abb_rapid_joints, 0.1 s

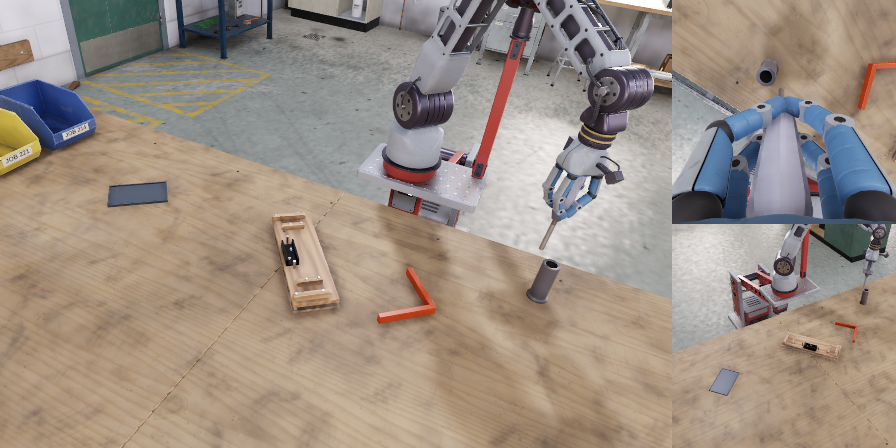R joints -52 17 104 -1 61 102, 613 386 246, -1 -4 -100, 65 -76 3, 0, tips 20 -4 142, 18 5 146, -18 2 145, -18 -7 147. Torso joints 342. Base. Camera 1562 265 764, -75 -28 -59, -42 91 9
MoveAbsJ [-51.9,16.7,104.2,-1.2,61.1,102.3], vmax, fine, tool0;
g_MoveTo 0.0;
Set_thumb [20.1,-4.2,142.0];
Set_index [18.4,4.6,146.2];
Set_middle [-18.4,2.0,145.4];
Set_ring [-18.4,-7.5,146.7];
Set_torso [341.6];
Set_base [0.0,0.0,0.0];

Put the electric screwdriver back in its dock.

MoveAbsJ [-54.1,18.1,102.1,-1.3,60.7,101.0], vmax, fine, tool0;
Set_thumb [18.4,12.9,131.0];
Set_index [18.4,-31.3,119.0];
Set_middle [-18.4,-34.1,118.0];
Set_ring [-18.4,32.0,118.0];
Set_base [0.0,-0.1,0.0];
